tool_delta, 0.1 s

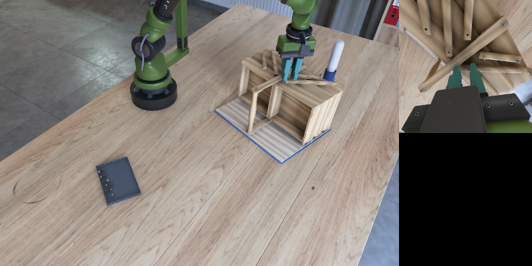R 274 578 860, 0 100 0, 99 0 15, 20. Camera 1533, 0 69 72, 100 -1 0

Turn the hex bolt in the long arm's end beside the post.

R500500500500500493500
